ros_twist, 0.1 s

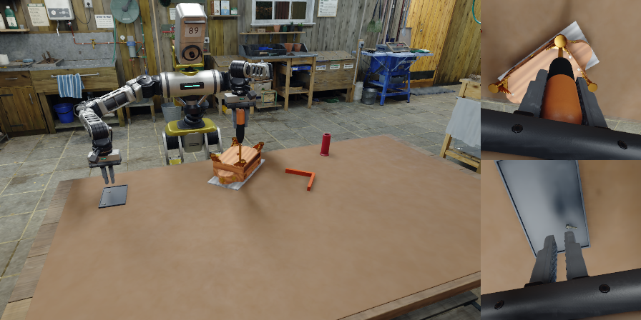R 475 -402 821, 0 0 -100, -3 -100 0, 11. L 551 118 1026, 0 0 -100, 0 -100 0, 33. Base. Camera 1610 -195 1407, -86 25 -44, 29 96 0

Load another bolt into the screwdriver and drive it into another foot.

right_twist: {linear: {x: 0.000, y: 0.000, z: 0.000}, angular: {x: 0.00, y: 0.00, z: 0.00}}
right_gripper: {position: 0.011}
left_twist: {linear: {x: 0.001, y: 0.000, z: -0.027}, angular: {x: 0.00, y: 0.00, z: 0.00}}
left_gripper: {position: 0.000}
cmd_vel: {linear: {x: 0.000, y: 0.000}, angular: {z: 0.00}}
